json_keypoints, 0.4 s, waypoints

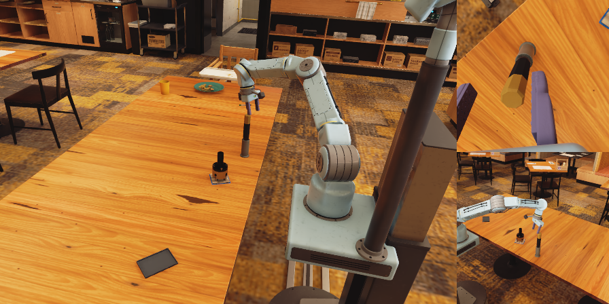R 423 -470 265, -22 11 -97, 42 91 0, 59. Base. Camera 219 992 881, 17 -85 -49, -97 -22 4
{"arm": {"points": [449.4, -482.7, 381.2, 406.3, -505.6, 264.7, 439.6, -434.3, 265.0]}, "base": [0.0, 0.0, 0.000]}

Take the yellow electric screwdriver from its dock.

{"arm": {"points": [468.5, -507.9, 359.5, 417.5, -514.1, 245.2, 461.6, -457.0, 245.2]}}
